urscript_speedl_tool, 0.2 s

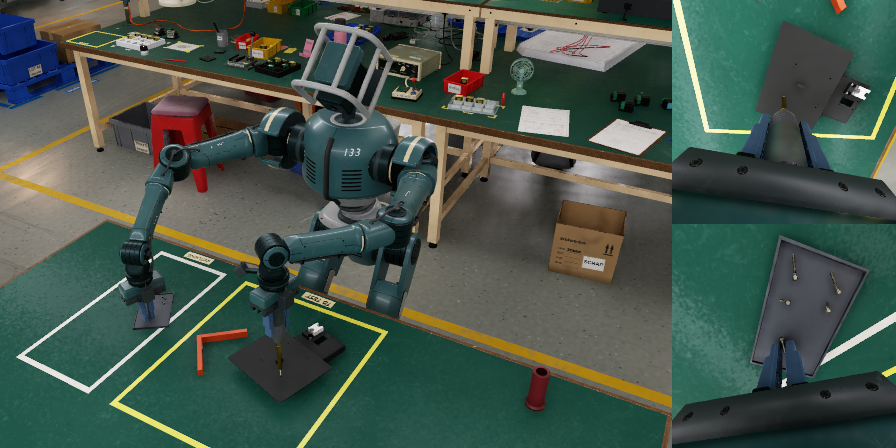R -526 1184 1419, 0 100 1, 81 -1 59, 7. L -143 1007 1167, 0 100 1, 63 0 77, 37. Base. Camera 1202, 0 53 85, 100 1 0

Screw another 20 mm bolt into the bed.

speedl(in_tool([0.000, -0.002, 0.011, 0.00, 0.00, 0.00]), a=5) # right
rq_move(235) # right
speedl(in_tool([0.000, 0.000, 0.000, 0.00, 0.00, 0.00]), a=5) # left
rq_move(255) # left
set_base([0.000, 0.000, 0.00])
